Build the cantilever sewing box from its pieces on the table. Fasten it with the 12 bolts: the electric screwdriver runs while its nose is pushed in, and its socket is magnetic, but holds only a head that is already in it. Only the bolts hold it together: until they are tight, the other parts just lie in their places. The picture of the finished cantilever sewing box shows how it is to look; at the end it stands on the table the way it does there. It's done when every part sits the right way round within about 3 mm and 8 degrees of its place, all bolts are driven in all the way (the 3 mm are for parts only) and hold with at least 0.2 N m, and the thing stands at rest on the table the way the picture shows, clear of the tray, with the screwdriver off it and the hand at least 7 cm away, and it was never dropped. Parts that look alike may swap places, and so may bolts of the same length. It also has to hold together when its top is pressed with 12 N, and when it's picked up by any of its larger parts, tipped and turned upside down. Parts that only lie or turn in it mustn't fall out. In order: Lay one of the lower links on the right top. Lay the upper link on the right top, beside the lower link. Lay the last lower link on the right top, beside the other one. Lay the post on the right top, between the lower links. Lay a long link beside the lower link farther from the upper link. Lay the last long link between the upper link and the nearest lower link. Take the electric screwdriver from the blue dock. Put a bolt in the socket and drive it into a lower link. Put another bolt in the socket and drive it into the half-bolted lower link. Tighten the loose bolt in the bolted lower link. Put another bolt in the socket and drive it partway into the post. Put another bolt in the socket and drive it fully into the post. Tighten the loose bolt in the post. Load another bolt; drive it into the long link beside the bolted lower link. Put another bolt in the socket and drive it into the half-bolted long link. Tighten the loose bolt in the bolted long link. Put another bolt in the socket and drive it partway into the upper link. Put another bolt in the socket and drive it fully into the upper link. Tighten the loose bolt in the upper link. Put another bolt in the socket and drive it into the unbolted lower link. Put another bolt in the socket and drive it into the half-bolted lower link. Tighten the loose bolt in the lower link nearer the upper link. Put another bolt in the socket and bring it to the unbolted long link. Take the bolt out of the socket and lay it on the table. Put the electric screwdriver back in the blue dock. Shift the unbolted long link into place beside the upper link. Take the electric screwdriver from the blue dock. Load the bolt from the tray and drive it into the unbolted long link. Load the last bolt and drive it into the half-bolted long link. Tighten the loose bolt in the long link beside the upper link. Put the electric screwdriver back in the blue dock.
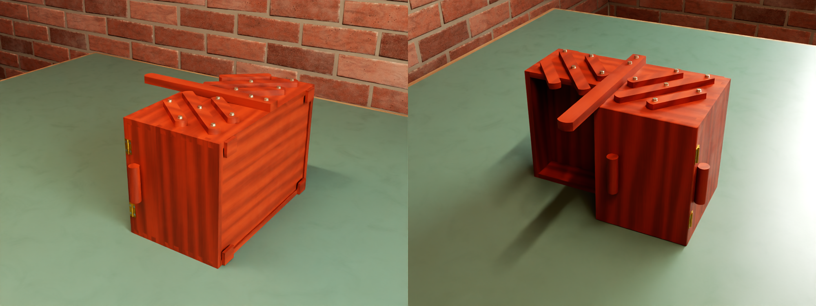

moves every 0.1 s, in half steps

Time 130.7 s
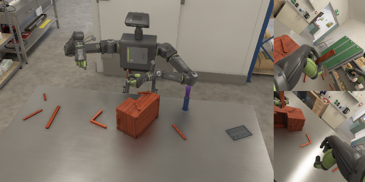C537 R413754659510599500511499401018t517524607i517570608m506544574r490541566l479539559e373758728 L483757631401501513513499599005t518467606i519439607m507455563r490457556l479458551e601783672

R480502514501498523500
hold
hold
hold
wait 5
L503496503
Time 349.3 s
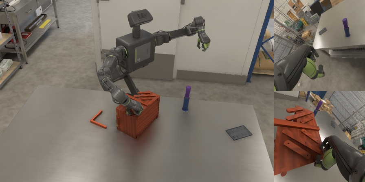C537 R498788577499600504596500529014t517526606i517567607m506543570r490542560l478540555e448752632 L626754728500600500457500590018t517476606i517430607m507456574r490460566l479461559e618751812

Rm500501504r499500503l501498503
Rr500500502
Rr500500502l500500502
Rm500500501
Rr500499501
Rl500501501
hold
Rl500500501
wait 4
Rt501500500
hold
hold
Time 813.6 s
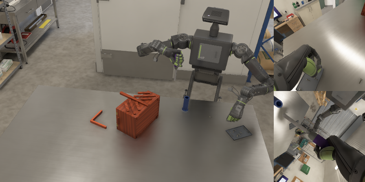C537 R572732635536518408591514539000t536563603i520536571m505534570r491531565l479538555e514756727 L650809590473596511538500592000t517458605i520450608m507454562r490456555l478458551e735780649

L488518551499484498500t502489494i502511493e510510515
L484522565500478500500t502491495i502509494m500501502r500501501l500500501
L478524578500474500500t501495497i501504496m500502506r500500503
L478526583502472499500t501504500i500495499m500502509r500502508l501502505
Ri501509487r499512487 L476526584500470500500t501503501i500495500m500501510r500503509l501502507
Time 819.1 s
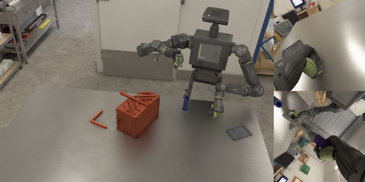C537 R572732635536518408591514539000t536563603i520536571m505534570r491531565l479538554e514756727 L635833623472596494495504600000t518464606i518442608m507456574r490460566l479461560e723803663

L498508501
Ri501509487m500509489 L501506502
L501504502
L501504502
L501504502
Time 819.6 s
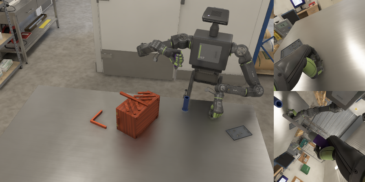C537 R572732635536518408591514539000t536563603i520536571m505534570r491531565l479538554e514756727 L635835623472596495495504600000t518464606i518442608m507456574r490460566l479461560e723803664

L503502500
L503498500
Lt499501501
hold
hold
Rm501509489
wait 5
L503500500498500501500
Rm500509488 L503502500t499499501i500502500
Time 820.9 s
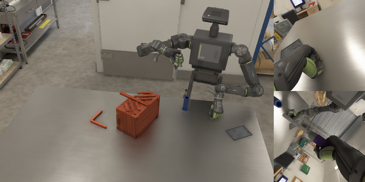C537 R572732635536518408591514539000t536563603i520536571m506534570r491531565l479538554e514756727 L635835623471596495495504600000t518464606i518442608m507456574r490460566l479461560e723803664

Lt500499499i500503498r500500499l500500499
L503504500t501496498i501505497m500500498r500500497l500500498
Lt501493496i502507496m500500497l501500497
Rm499509489 Lt501490495i502509495m500500497r500500497
Rl501500501 Lt501490495i502508495m500500497r500500497l501499497
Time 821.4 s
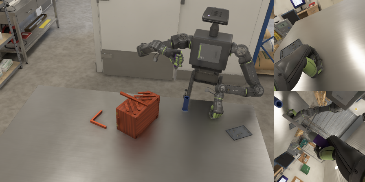C537 R572732635536518408591514539000t536563603i520536571m506534570r491531565l479538554e514756727 L635835623471596494495505600000t518460604i520447606m507456572r490460564l479461557e723804664

Li501509495m500500497r500500497
Lt501490495m500500497r500500497l500500498
Lm500500497r500500497l500500498
Lm500500497l500500498
Lm500500497r500499497l500499498
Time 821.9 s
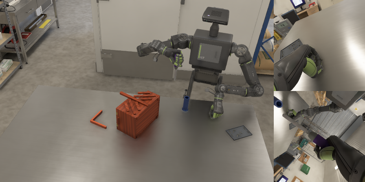C537 R572732635536518408591514539000t536563603i520536571m505534570r491531565l479538555e514756727 L635835623471596494495505600000t518460604i520447606m507456567r490460559l479460553e723804664

Rl501500500 Lm500500497l500499498
Lm500499498
Rm500509488 Lm500499498r499499499l500499499
hold
Lr499498499
hold
Ri502508487
Rm501509489
hold
hold
hold
hold
Rm500509489
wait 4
R512496495m499509489 L503496500
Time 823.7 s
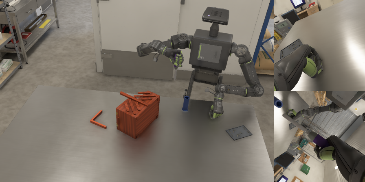C537 R572732635536518408591514539000t536563603i520536571m506534570r491531565l479538555e514756727 L635835623471596494495505600000t518460604i520447606m507455563r490457556l478458551e723804664

R525498487502500499500 L503492500
R539498475 L503486500
R551500468502500496500 L503476500500500503500
R562500459501500494500 L502458499502504509500
R570502453501500494500 L502444496504510515500
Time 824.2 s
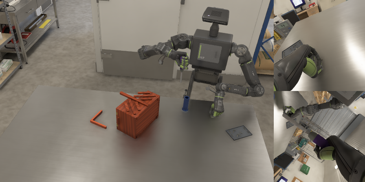C537 R583732627537517409591511539000t536563603i520536571m505534570r491531565l479538555e517757717 L635830623469595495496504600000t518460605i520447606m507455563r490457556l478458551e724802663

R573500450502500496500 L504448489506520523500
R573500450503500495500 L504460486507526531500
R574500449502500493500m500509489 L506466485508528535500
R573502450502502493500 L504470486509528536500
R573502450501502494500 L503472485511528538500
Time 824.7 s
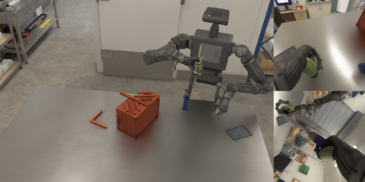C537 R603733612538517409592505539000t536563603i520536571m505534570r491531565l479538555e526757699 L635819620445583511518499598000t518460605i520447606m507455563r490457556l478458551e738793663

R570500450501500494500i501508487 L503476485509524539500e546454499
R570500450502500493500 L504476483510518541500
R571502451502500493500 L504478483513512544500
R568512454501500494500 L504482483514504545500
R562526456502500493500 L503486485516498544500
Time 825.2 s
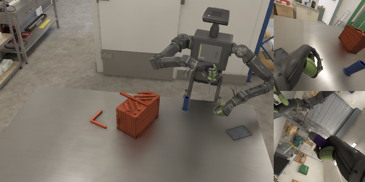C537 R622735598539515409592500539000t536563603i520536571m505534570r491531565l479538555e539757684 L635812616421555529533498594000t518459605i520447606m507455563r490457556l478458551e747783663

R547550469504500492500 L503490487516492544500t501491495
R527570486502502490500 L500492487516486541500
R510582497501502492500m501509489 L500494490518484540500
R503578503501500492500 L499492493518484540500i502510494
R501558504 L499490493517486536500
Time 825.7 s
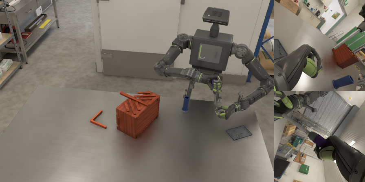C537 R630754593539513409592492539000t536563603i520536570m506535570r491531565l479538555e546770683 L635809611404516524524494597000t518459605i519447606m507455563r490457556l478458551e744795672

R504534505 L498484494514488530500
R503514503m500509489 L497482497508492519500
R503508503 L497486500
R500502503 L496486501
R500500503 L496490501
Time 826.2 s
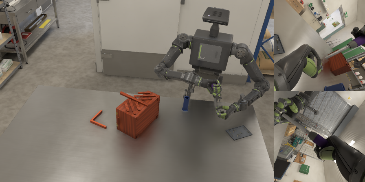C537 R631759593540513409592491539000t536563603i520536570m506535570r491531565l479538555e547774684 L635805610402500519519491598000t518460605i519447607m507455563r490457556l478458551e739802678

L497494503
L498496504
hold
Li502509493
hold
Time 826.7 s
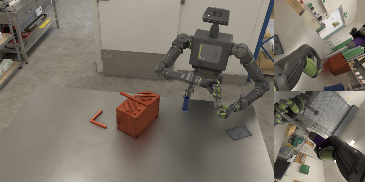C537 R631760593540513409592491539000t536563603i520536570m506535570r491531565l479538555e547774684 L634805610402501519519491598000t518460605i519447607m507455563r490457556l478458551e740801678

hold
Rm499509489
hold
hold
Rm500509489
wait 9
Rl501499499
hold
hold
hold
Rm501509489
Rr499512487l501501500
hold
hold
Rm500509489
hold
hold
Rl501500501
hold
hold
hold
hold
hold
hold
Rm499509489
hold
hold
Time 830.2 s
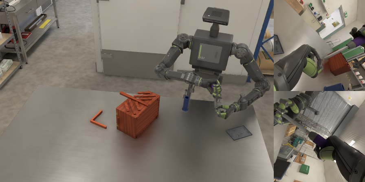C537 R631760593540513409592491539000t536563603i520536570m505535570r491531565l479538554e547774684 L634805610402501519519491598000t518460605i520447607m507455563r490457556l478458551e740801678

Rl501501500
Rm500509489
hold
hold
hold
hold
hold
hold
Rl501500501 Lt501491495
hold
hold
hold
Rm501509489
Rr499511486
hold
hold
Rm500509489l501500500
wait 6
Rr498512487
hold
hold
hold
Rm499509489
Rr499512487
hold
Rm500509489
hold
hold
hold
hold
hold
Rl501499500
hold
Li502510492
hold
hold
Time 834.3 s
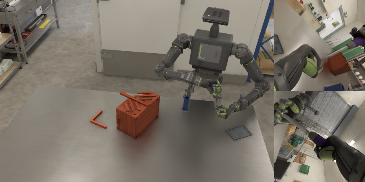C537 R631760593540513409592491539000t536563603i520536570m505534570r491531565l479537554e547774684 L634805610402501519519491598000t518460605i519447606m507455563r490457556l478458551e740801678

Rl501501500 Li502510493
Rm501509489
hold
hold
Rr499512488
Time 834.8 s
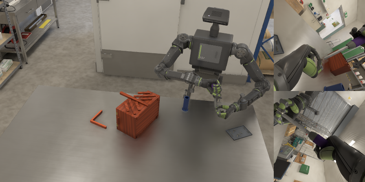C537 R631760593540513409592491539000t536563603i520536570m506535570r491531565l479538554e547774684 L634805610402501519519491598000t519460605i520447607m507455563r490457556l478458551e740801678

Rm500509489
hold
Ri502508487
L498496501
L498492501495502494500
L499488498490504488500
L499488498491502489500
L498490501
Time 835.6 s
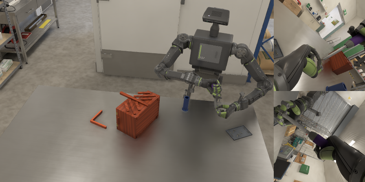C537 R631760593540513409592491539000t536563603i520536570m506535570r491531565l479538554e547774684 L634803609402507520520494598000t519460605i520447607m507455563r490457556l478458551e742797674

hold
Rr499511487 L498494504
L497494503
Rm499509489
L498492501
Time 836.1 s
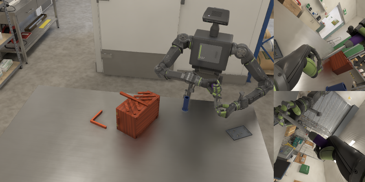C537 R631759593540513409592491539000t536563603i520536570m506535570r491531565l479538554e547774684 L634803610402508520520494598000t518460605i520447607m507455563r490457556l478458551e743796673

L497490503
hold
Rm500509489 Lt503491495i502510492
R500500503i501509487l501500501
Li502510492
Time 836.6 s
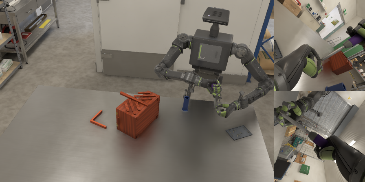C537 R630759593540514409592492539000t536563603i520536570m505535570r491531565l479538554e547774684 L634802610402508520520494598000t519460605i519447607m507455563r490457556l478458551e743795672

hold
hold
Lt501491495
hold
Rl501500500
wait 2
Rm501509489
Rr499511486
hold
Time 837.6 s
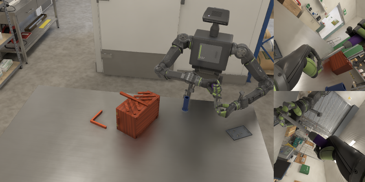C537 R631760593540514409592492539000t536563603i520536570m506535570r491531565l479538555e547774684 L634802610402508520520494598000t519460605i519447607m507455563r490457556l478458551e743795672

hold
hold
Rm500509489
hold
hold
hold
hold
hold
hold
Rr498512487
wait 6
Rr499512487 Lt501491496
hold
Rm499509489
hold
hold
Rm500509489
hold
L497494503
L497492503
L495490504
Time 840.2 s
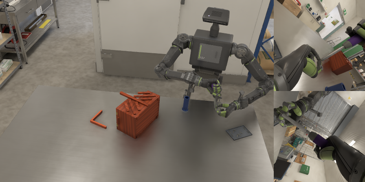C537 R631759593540514409592492539000t536563603i520536570m505535570r491531565l479538555e547774684 L633801610402508520520494598000t518460605i519447607m507455563r490457556l478458551e743795672

L495490504
L495490504
Rr499512487 L497488503
L497488503
Ri502508487m501509489 L496490501
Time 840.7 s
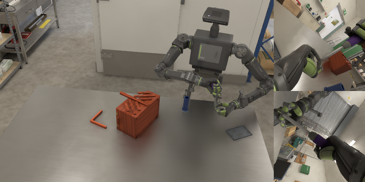C537 R630759593540514409592491539000t536563603i520536570m505535570r491531565l479538555e547773684 L633800610402508520520494598000t518460605i519447607m507455563r490457556l478458551e744793671

hold
L498492501t502489494i502508496
Lt501491495i501508496
L498496504m500500501
Rm500509489 Lt503490494i502509495
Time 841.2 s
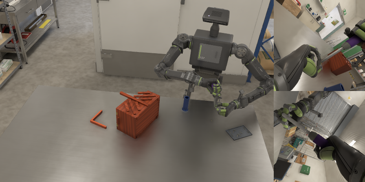C537 R630759593540515410592491539000t536563603i520536570m506535570r491531565l479538555e547773684 L633800610402508520520494598000t517458605i522449606m507455563r490457556l478458551e744793670

L498498504t502490494i499509495
L500504503t504489494
R500496503500500500500 L500498503500500500500i502511494m500500499
hold
Lt505488493i502511493
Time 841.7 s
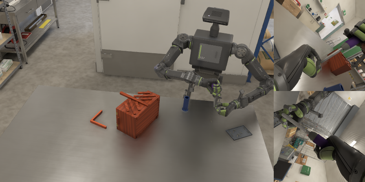C537 R631759593540516410592492539000t536563603i520536570m506535570r491531565l479538555e547773683 L633799610402507520520495598000t514458605i519450607m507455563r490457556l478458551e744793670

hold
Lt505488493
L497498503
hold
Ri501509487
Rm499509489 Lm500500501
hold
hold
hold
Rm500509489
hold
Rl500500499
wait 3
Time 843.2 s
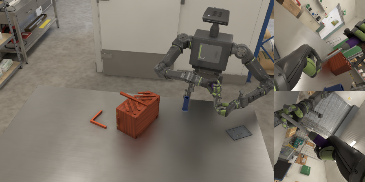C537 R631760593540516410592492539000t536563603i520536570m505535570r491531565l479538554e547773683 L633799610402507520520495598000t514458606i519450607m507455563r490457556l478458551e744793670

hold
hold
hold
Rl501500500
hold
hold
Rm501509489
hold
hold
Rm500509489
hold
hold
hold
hold
hold
Rl501500501
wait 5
Rm499509489
Ri502509488
R497496503 L500500503
R497494503 L500502503
R497490503m500509489l501501500 L500504503
R497488503 L501506502
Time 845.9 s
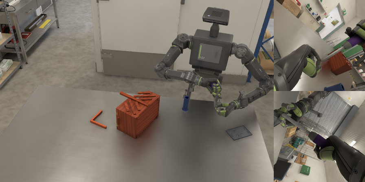C537 R630759593540515410592492539000t536563603i520536571m505535570r491531565l479538555e546773683 L633800610402507520520494598000t514458606i519450607m507455563r490457556l478458551e744794671

R497488503 L504508499496504495500i502510493
R494488505 L509506495492510491500
R480482514501500502500 L517498486489520483500
R466476525501500504500 L520492481484530477500t505489494i502510494
R452470537499500506500i501508487l501500500 L524486475481532474500r500500501
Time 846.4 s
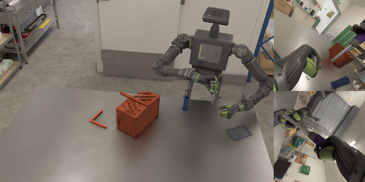C537 R625754596540516410592493539000t536563603i520536571m505535570r491531565l479538555e543770685 L637802606409523535536500593000t514458606i519450608m507455564r490457556l478458551e742793668

R442470543499500506500 L522488477483532473500t505490494i502509494l500500501
R437470547499500508500 L522488477483532473500t504492496i501507496m500500501
R439470545499500508500 L521488478481532474500i501506496m500500502r500500501l501501501
R440470547501500507500 L522488477481530471500t504492496r500500501l501501501
R442472546501500507500 L519490476480526467500t502495498i498503498m500501502r500501502l501501502
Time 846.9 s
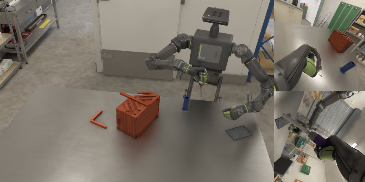C537 R609747608538517409592500539000t536563603i520536570m505535570r491531565l479538554e530765696 L644800600432551552562502579000t515457606i520450608m507455565r490458558l479459553e738785655

R439470545498500507500 L520490473479520465500t503494497i500505497m500501502
R439470545498498507500m501509489 L518490475477512462500t504493496i501506496
R439470545501498507500 L515492477475500464500
R439470545501500507500 L512492480475488464500
R442470546499500508500 L509494485478480467500
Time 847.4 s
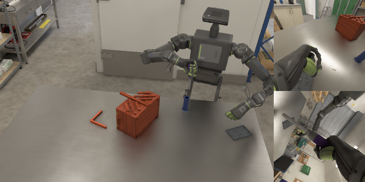C537 R594741619538518409592506539000t536563603i520536570m506535570r491531565l479538554e520761709 L649800593454578542564497576000t516457606i522450608m507456567r490459559l479460554e737775647

R439470545499500508500 L507496484477476469500
R439470545501500507500 L506502485477474469500
R440472544501500507500 L504506486479474471500
R448474541499500506500m500509488l501499500 L503516487481478477500
R454478535499500506500 L502528490486486483500
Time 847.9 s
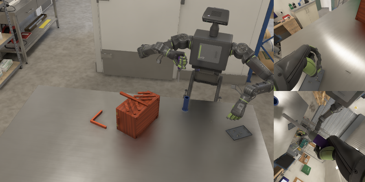C537 R577733632536520409591513539000t536563603i520536570m506535570r491531565l479538554e515756723 L651803587471595514544500590000t516457606i522450608m507456567r490459559l479460554e738771646

R466482528 L502530496492492491500
R477486519501500504500m499509489 L501524502
R489492509 L503514503
R498496504
Rl501501500
hold
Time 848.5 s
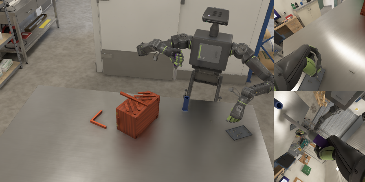C537 R572731635536520409591515539000t536563603i520536570m505535570r491531565l479538554e513755727 L651808587474596512542500591000t516457606i522450608m507456567r490459559l479460554e737773646

hold
hold
Rm500509489
hold
Rl501500501
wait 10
Ri501508486m501509489
hold
hold
hold
hold
Rm500509489
hold
hold
Rr499511486
Rl501501500
Rm499509489
hold
hold
Ri502508487
Rl501500500
Rm500509489
hold
Rr499512487
hold
hold
hold
hold
hold
hold
Ri501509487
hold
Rr498512487
hold
Rl501500501
hold
Rm501509489
hold
hold
Rm500509489
Rr499512488
hold
hold
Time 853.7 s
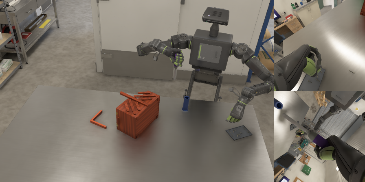C537 R572731635536520409591515539000t536563603i520536570m506535570r491531565l479537555e513755727 L651808587474596512542500591000t516457606i522450608m507456567r490459559l479460554e737773646

hold
hold
Rl501499500
hold
Rr499511487
hold
Rl501500500
hold
Rm499509489
hold
Rl501501500
hold
hold
Rm500509489
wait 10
Rm501509489
hold
Rr499511486
hold
hold
Rm500509489
hold
hold
hold
hold
hold
Ri502509487m499509489
Rr499512487
hold
hold
hold
Rm500509489
hold
hold
hold
hold
hold
hold
hold
hold
L495502507500510500500i499505497
L489508515500520500500i499505496
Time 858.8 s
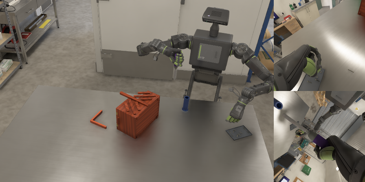C537 R572731635536520409591515539000t536563603i520536570m505535570r491531565l479538554e513755727 L650809588474596513546500589000t516457606i521450608m507456567r490459559l479460554e737773646

L478514523500534500500t502495497i499504497m500500501r500500501l500500501
L470522533500548500500t502499498i499501498m499500504r500500502l500500502
L462528542500560500500t502505500i498495500m499500506l500500503
L456530547500568500500t502503500i499496500m500500506r500500502l500500503
L451534551501574502500t501505501i499494501m500500504r500500502
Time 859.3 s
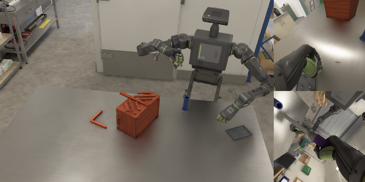C537 R572731635536520409591515539000t536563603i520536570m505535570r491531565l479538554e513755727 L641816599485596525584500554000t517461606i519445608m506457573r490459562l478460557e731776644

Ri501509488 L452536552501574502500t500504500r500500502l500500502e442516477
L466540541498556501500i499497500r500500502
Rm501509489 L479544525498534501500r500500502
L492538512500516500500l500501501
L499528506
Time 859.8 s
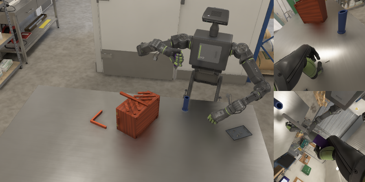C537 R572731635536520409591515539000t536563603i520536570m506535570r491531565l479538554e513754727 L634827606494596529598500520000t517464606i519442608m506457575r490459565l478460559e720781641

Rm500509489 L503516503r500501501
Ll501500500
Lr500501501l501500500
Ri501508487l501500501
hold
Rr498512488
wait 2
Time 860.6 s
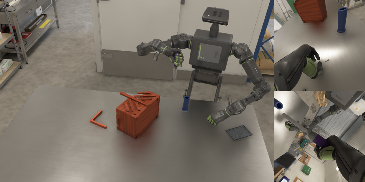C537 R572731635536520409591515539000t536563603i520536570m506535570r491532565l479538555e513754727 L635829606494596529598500520000t517465606i519442608m506457575r490460566l479461559e720782641

hold
Rl501500500
Rm499509489r499511487
hold
hold
hold
Ri502508487
hold
hold
Rm500509488
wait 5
Ri501508487r500511486
Rm501509489
hold
hold
hold
Rr499511487
hold
Rm500509489
hold
hold
Rr498511487
Rm499509489
hold
hold
Rl501500500
L500500503
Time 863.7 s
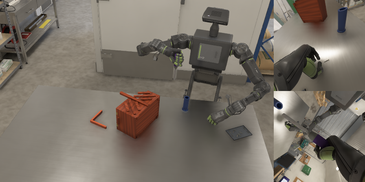C537 R572731635536520409591515539000t536563603i520536570m505535570r491531565l479538555e513754727 L635829606494596529598500520000t517465606i519442608m506457575r490460566l479461559e720782641

L499500506498502501500
L500502510500502503500
L500502510
L500504510500502503500
L500504510
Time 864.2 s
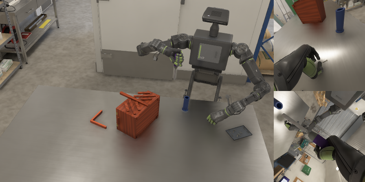C537 R572731635536520409591515539000t536563603i520536570m505535570r491531565l479538555e513754727 L634830608493596529598502518000t517465606i519442608m506457575r490460566l479461559e721783642

Rm500509489r499511487 L500504510
L500504510498502501500
L499504511500502503500
L499504511
L500504510500502503500
